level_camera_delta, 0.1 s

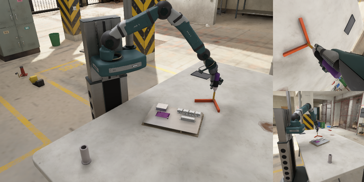R 515 671 1273, 62 53 -58, 17 63 76, 0, tips 72 92 78, 22 51 86, 5 43 73. Base. Camera 815, -2 48 88, 100 4 0

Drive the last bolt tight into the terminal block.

R498495499500500499500t492504501i500497494m500501494 B500500500
